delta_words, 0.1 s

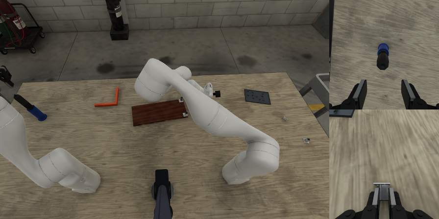R 279 786 525, 67 74 -6, -10 0 -100, 12. L -698 527 471, 0 100 0, 96 0 27, 51. Camera 813, 0 84 55, 100 0 0

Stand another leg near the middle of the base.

R up 3 tipaway 0 close 12 L right 0
